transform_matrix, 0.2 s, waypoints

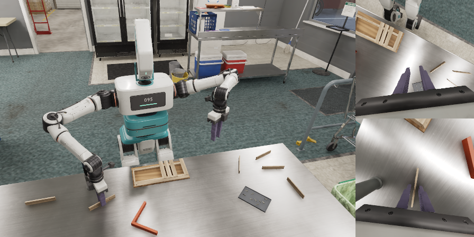R 472 -328 24, 0 0 -100, 95 32 0, 26. L 430 299 263, 1 0 -100, -48 88 0, 32. Base. Camera 1308 -239 1035, -79 28 -55, 32 95 3
right matrix: -0.318 0.948 0.000 0.472 0.948 0.318 -0.001 -0.328 -0.001 -0.001 -1.000 0.024; gripper: 0.026
left matrix: -0.876 -0.482 0.007 0.430 -0.482 0.876 0.004 0.299 -0.008 0.000 -1.000 0.263; gripper: 0.032
base: 0.000 0.000 0.000

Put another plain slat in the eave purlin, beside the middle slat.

right matrix: -0.318 0.948 0.001 0.472 0.948 0.318 -0.001 -0.328 -0.001 0.000 -1.000 0.019
left matrix: -0.876 -0.482 0.007 0.430 -0.482 0.876 0.004 0.299 -0.008 0.000 -1.000 0.262
